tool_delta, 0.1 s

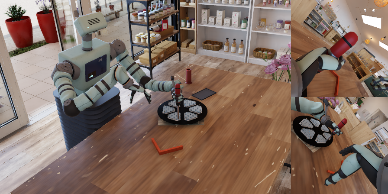R -83 790 1396, 1 100 0, 100 -1 -3, 81, tips 13 -11 103, 18 87 105, 3 89 105. L 90 822 1443, -66 -7 -75, -74 -8 66, 0, tips 29 -53 87, 17 -30 59, 5 -30 57. Base. Camera 1007, -3 48 88, 100 7 0

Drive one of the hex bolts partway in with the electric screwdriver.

R500500500t500500500i500501499m500500500 L499500500500501500500t499498499i501492488m500492491 B500500500
